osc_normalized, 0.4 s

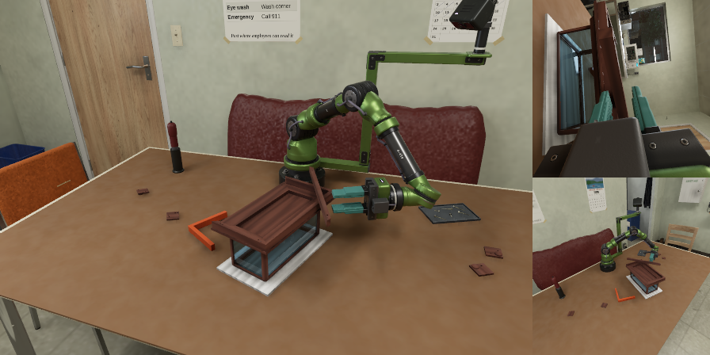R 387 198 162, 37 -93 -3, 3 -3 100, 32. Camera 1206 332 625, -84 -33 -43, -35 94 -3

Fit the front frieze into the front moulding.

[-0.064, -0.052, 0.070, 0.326, 0.229, -0.078, 0.40]
